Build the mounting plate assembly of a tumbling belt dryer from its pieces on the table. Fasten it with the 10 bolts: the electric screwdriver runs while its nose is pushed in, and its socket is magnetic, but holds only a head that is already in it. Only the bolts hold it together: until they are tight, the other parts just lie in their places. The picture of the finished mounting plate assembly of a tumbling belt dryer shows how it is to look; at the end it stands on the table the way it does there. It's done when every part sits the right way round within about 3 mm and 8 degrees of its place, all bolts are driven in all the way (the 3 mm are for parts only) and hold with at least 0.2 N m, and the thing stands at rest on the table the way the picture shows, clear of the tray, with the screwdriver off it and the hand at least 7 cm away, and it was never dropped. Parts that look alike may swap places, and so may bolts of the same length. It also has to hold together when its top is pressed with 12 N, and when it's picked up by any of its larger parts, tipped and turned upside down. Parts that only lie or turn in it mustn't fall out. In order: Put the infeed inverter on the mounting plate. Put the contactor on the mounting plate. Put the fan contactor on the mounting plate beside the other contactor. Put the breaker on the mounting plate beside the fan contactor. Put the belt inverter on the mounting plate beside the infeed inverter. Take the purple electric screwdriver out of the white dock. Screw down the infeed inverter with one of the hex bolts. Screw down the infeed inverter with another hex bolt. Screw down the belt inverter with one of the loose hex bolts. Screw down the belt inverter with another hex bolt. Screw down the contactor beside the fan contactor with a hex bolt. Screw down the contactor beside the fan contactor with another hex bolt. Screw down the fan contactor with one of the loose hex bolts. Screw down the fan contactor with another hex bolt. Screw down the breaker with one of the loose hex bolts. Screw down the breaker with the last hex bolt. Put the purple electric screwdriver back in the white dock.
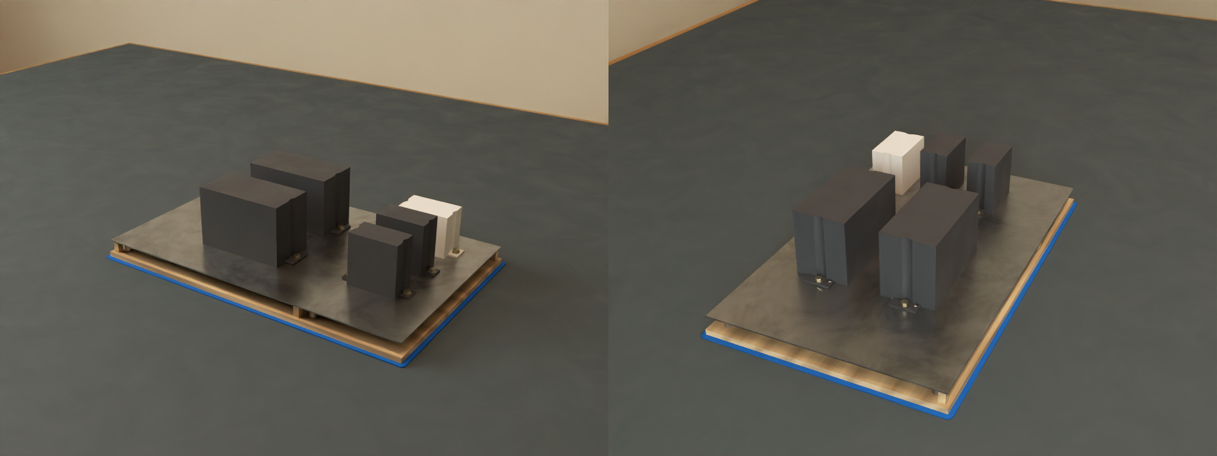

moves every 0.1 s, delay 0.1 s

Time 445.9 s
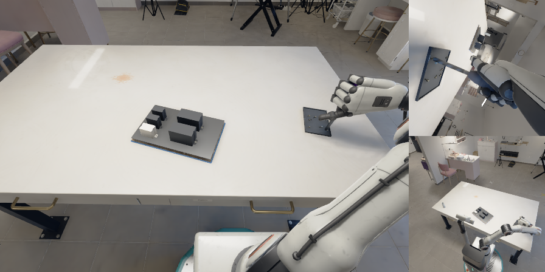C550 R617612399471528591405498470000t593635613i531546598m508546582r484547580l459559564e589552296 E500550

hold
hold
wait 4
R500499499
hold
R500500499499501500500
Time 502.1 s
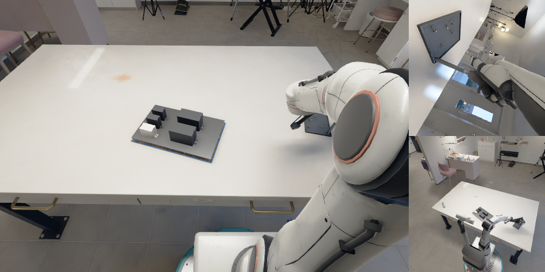C550 R638611368589530464537499593000t593635613i530546598m508546582r484547578l459559564e546531276 E500550

R500490499502502501500
R500488499506504503500
R501492499512508505500
R501498498517513507500
R500504499520516508500
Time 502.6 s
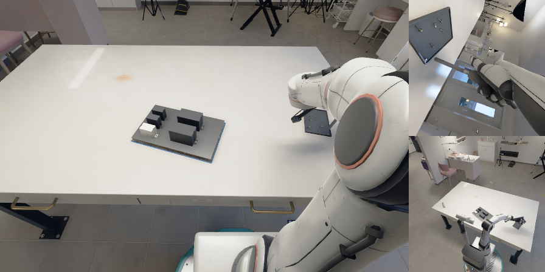C550 R638608367584538461546490588000t593635613i530546598m508546582r484547578l459559564e546531276 E500550

R499505499521517507500
R499505500521517507500
R498505500520517507500
R497506500520518506500
R496507501520518506500
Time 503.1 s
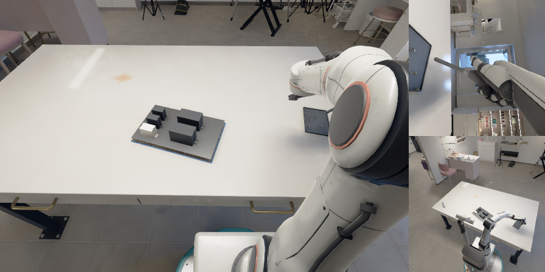C550 R637612367565562457571469564000t593635613i530546598m508546582r484547578l459559564e547532281 E500550

R495507502519518506500
R494507502519518505500
R494507503519519505500
R493508503519520505500
R493508504518520505500
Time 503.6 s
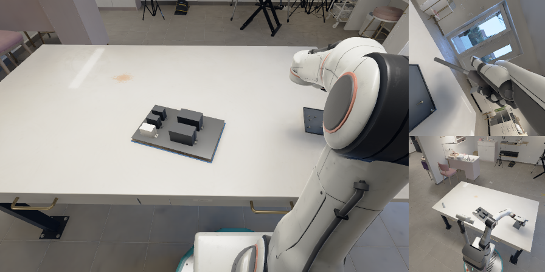C550 R633618369545582465589461522000t593635613i530546598m508546582r484547578l459559564e549534288 E500550

R492509504517520505500
R491509505517521504500
R490509505517521504500
R489509506516521504500
R488509506516522504500
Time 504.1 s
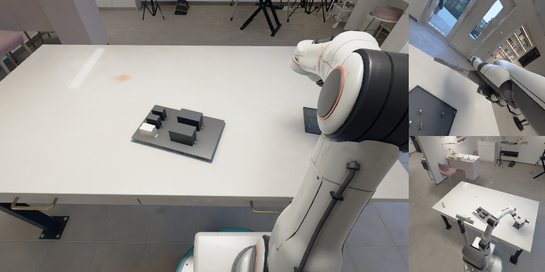C550 R627625373526595483590470469000t593635613i530546598m508546582r484547578l459559564e552538296 E500550

R487510507515523505500
R487509508515523505500
R487510509514523505500
R486510509513523505500
R484510509512524505500
